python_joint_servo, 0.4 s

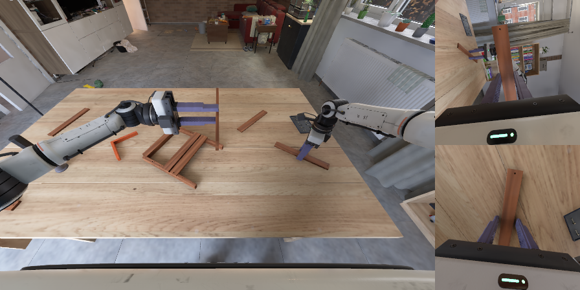R joints 83 41 -113 53 -77 65 -46, 563 -405 14, 0 0 -100, 83 -56 0, 49. L joints 58 43 -67 86 -21 51 -2, 501 8 299, 0 -100 1, 0 1 100, 35. Torso joints 371. Base. Head 0 50. Camera 147 0 576, 64 0 -77, 0 -100 0
right.servo_j([1.447, 0.723, -1.978, 0.927, -1.340, 1.129, -0.805])
right.gripper.move(0.049)
left.servo_j([1.010, 0.750, -1.173, 1.506, -0.373, 0.891, -0.038])
left.gripper.move(0.035)
torso.move(0.371)
base.move(0.000, 0.000, 0.000)
head.move(-0.001, 0.873)

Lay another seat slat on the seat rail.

right.servo_j([1.443, 0.719, -1.977, 0.920, -1.338, 1.128, -0.807])
right.gripper.move(0.009)
left.gripper.move(0.025)
